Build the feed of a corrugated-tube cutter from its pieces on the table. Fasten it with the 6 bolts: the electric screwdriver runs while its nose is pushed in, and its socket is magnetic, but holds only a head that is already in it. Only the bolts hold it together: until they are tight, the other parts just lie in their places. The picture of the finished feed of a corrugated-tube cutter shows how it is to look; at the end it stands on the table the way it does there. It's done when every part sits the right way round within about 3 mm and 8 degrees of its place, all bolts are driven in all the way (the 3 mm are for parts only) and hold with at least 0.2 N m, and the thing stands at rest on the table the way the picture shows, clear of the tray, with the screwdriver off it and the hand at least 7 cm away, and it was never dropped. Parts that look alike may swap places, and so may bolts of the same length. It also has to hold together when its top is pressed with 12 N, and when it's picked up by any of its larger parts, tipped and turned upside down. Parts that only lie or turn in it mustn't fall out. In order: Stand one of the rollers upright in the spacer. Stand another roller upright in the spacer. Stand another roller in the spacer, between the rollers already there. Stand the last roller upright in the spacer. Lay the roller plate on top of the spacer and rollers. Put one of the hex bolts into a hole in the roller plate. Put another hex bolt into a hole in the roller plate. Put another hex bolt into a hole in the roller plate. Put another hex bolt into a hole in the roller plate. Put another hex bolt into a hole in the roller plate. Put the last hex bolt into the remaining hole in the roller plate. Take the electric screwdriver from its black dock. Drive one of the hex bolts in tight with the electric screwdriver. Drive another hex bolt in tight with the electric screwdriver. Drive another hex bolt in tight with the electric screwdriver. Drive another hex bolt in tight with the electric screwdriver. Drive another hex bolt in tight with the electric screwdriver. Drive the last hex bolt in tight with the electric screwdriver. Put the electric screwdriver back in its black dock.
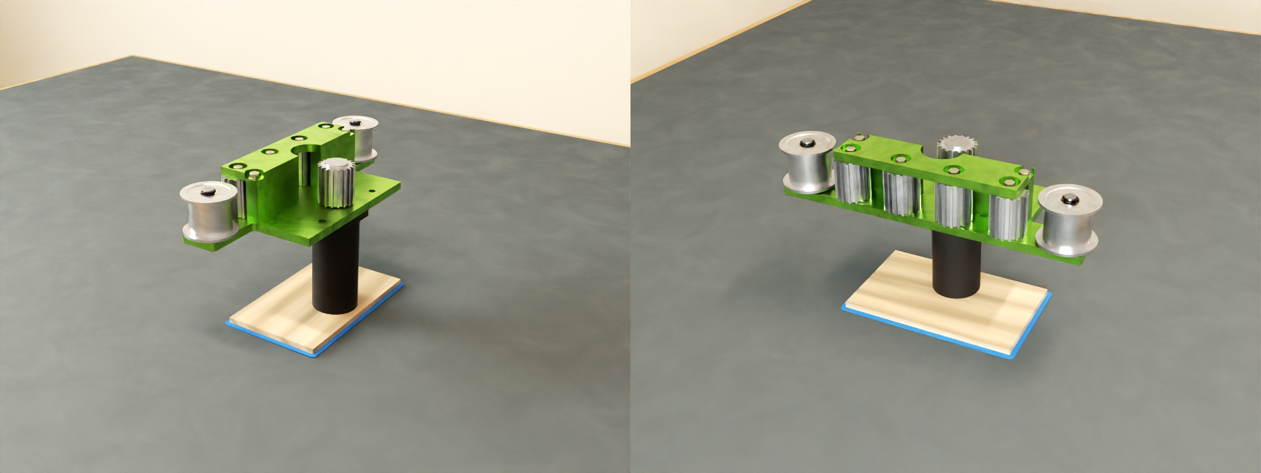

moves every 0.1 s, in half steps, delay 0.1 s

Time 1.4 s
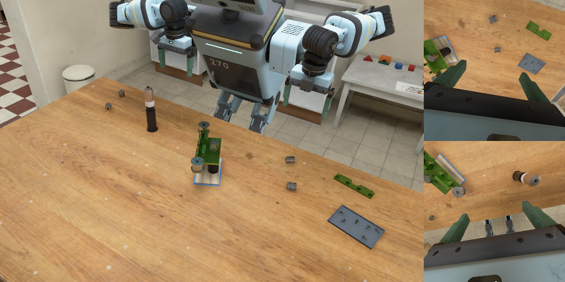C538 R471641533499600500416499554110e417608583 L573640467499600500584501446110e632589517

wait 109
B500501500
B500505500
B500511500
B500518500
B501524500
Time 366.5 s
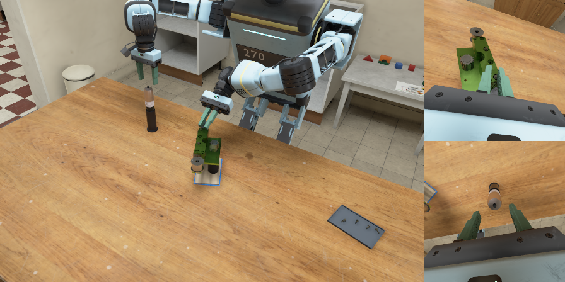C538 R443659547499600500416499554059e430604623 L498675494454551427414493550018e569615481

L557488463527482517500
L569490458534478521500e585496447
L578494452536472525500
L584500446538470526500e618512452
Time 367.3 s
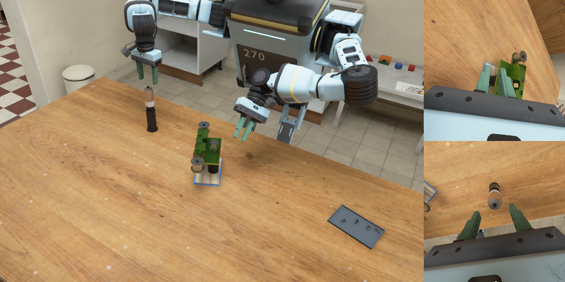C538 R443659547499600500416499554059e430604623 L531675473460571442414449496018e615617464

L584522449537462521500
L583520448535460520500
L584522446536460518500e608506523
L586524446535460515500
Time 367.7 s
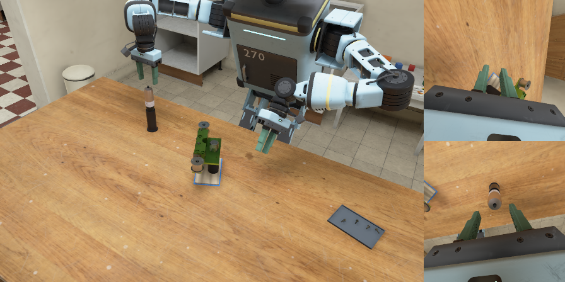C538 R443659547499600500416499554059e430604623 L549680462465580452430443457023e641620467

L585524447534458514500
L584526449534456514500e582500535
L584526449535454512500
L585528447533454511500
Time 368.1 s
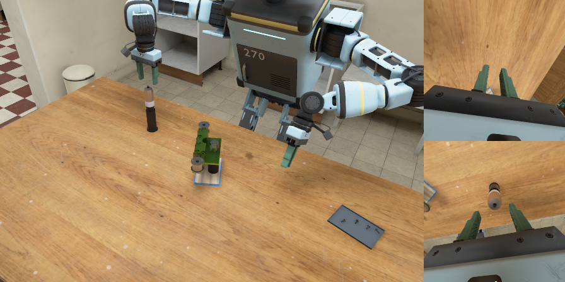C538 R443659547499600500416499554059e430604623 L568685450470588463456453424023e659620475

L585534447532454509500
L585532447531454508500
L581530450529454507500
L580530451528454504500
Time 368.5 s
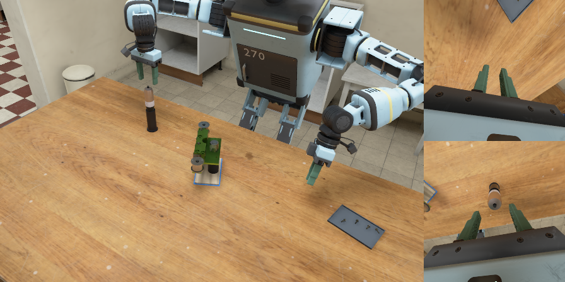C538 R443659547499600500416499554059e430604623 L586692439475593475489471405023e669620481

L574532454525456502500e510496506
L569532458523458501500
L561534463522462499500
L554536468519466500500
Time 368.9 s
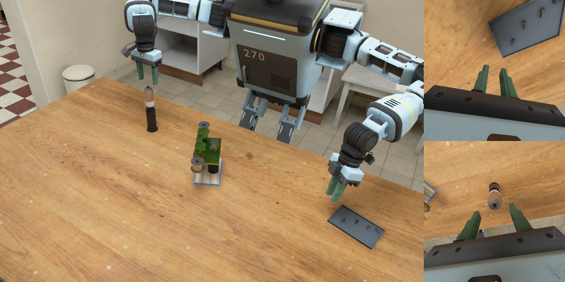C538 R443659547499600500416499554059e430604623 L601700430480597485520489403023e670621482

L546536472515470498500
L537530476513474499500
L525528483510480499500
L517524487506486499500
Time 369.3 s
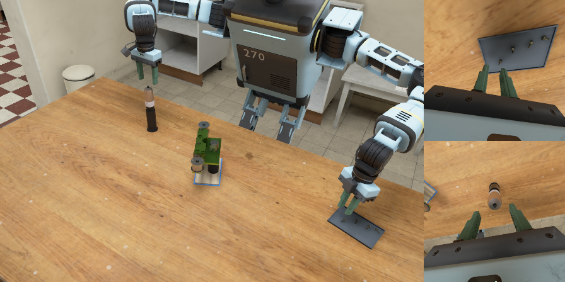C538 R443659547499600500416499554059e430604623 L610707425483598492539499408023e668623481

L513520491504490498500
L507514497
L503508499
L500504500500500500500
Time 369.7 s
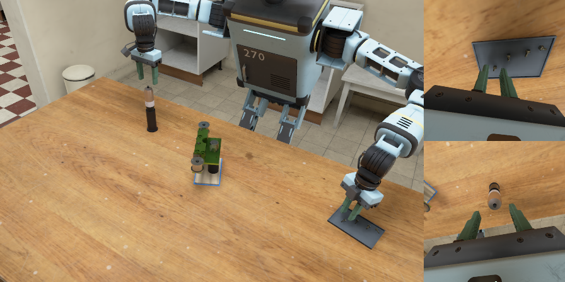C538 R443659547499600500416499554059e430604623 L611710424484598493543501410023e667624480

L500500500
hold
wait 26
L500500500500500500495
L500502500500502500500
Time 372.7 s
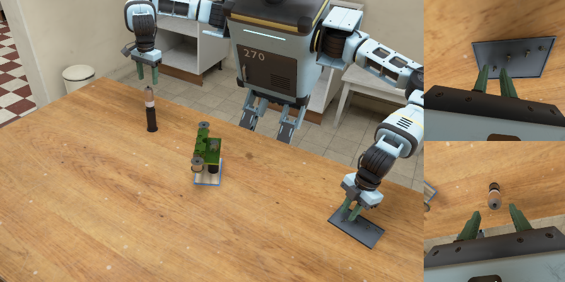C538 R443659547499600500416499554059e430604623 L611710424484598493543501410023e667624480

L501506498500504500496
L503512499500508500500
L504516498500510500500
L504516498500508500500
